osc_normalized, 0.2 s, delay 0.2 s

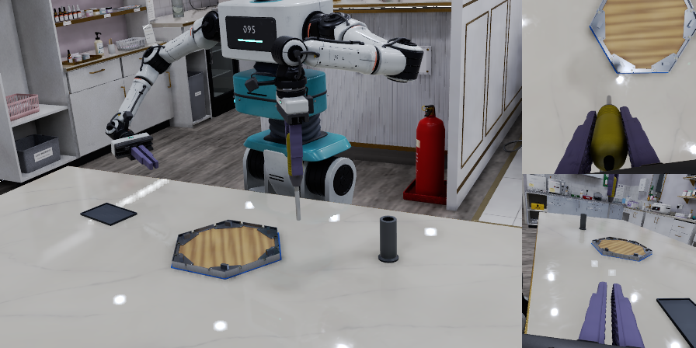R 361 -260 93, 17 96 -23, 98 -17 0, 8. L 451 426 242, 0 0 -100, -60 -80 0, 34. Base. Camera 1464 1359 721, -66 -68 -34, -70 71 -7

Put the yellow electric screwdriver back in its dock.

[0.000, 0.000, 0.000, 0.000, 0.000, 0.000, 0.86, -0.182, 0.185, 0.032, 0.000, 0.000, 0.000, 0.63, 0.000, 0.000, 0.000]
